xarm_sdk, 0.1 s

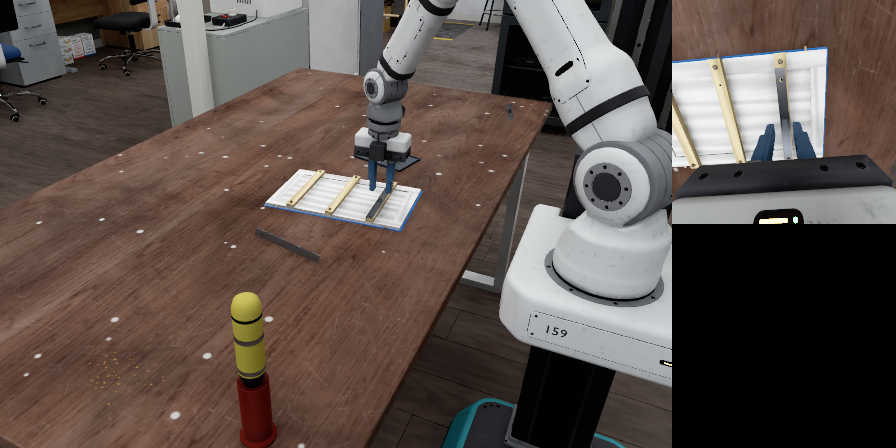R -171 -455 52, 0 0 -100, -11 99 0, 26. Base. Camera 856 -45 603, -77 -39 -51, -45 89 0
arm.set_servo_cartesian([-171.1, -455.3, 52.1, -179.9, -0.1, -173.9])
arm.set_gripper_position(197)
base.move(0.0, 0.0, 0.0)

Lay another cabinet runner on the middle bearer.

arm.set_servo_cartesian([-173.0, -454.0, 85.9, -179.9, -0.1, -173.9])
base.move(0.2, 0.0, 0.0)
